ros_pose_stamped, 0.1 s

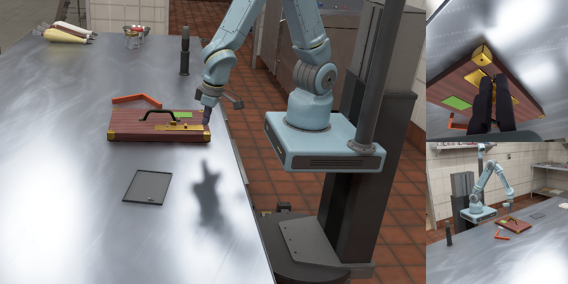R 432 162 82, 12 -7 -99, 39 92 -2, 6. Base. Camera 579 1364 586, -13 -89 -43, -99 11 7
pose: {position: {x: 0.4323, y: 0.1619, z: 0.0822}, orientation: {x: 0.198, y: 0.978, z: -0.021, w: 0.068}}
gripper: {position: 0.0060}
base: {forward: 0.0000, left: 0.0000, turn_left: 0.000}

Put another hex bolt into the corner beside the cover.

pose: {position: {x: 0.4217, y: 0.1508, z: 0.0728}, orientation: {x: 0.169, y: 0.978, z: -0.029, w: 0.114}}
gripper: {position: 0.0000}
base: {forward: 0.0000, left: -0.0001, turn_left: 0.000}
